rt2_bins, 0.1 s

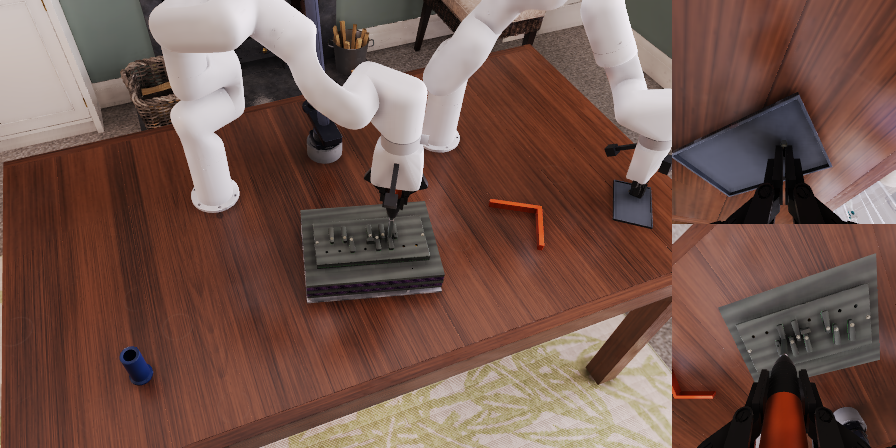R 411 11 989, 2 0 -100, -53 -85 -1, 30. L 447 720 790, 14 6 -99, -41 91 0, 2. Camera 1114 -387 1861, -60 23 -77, 35 94 1

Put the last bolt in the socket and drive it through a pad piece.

0 128 128 128 128 128 128 255 128 128 128 128 128 128 255
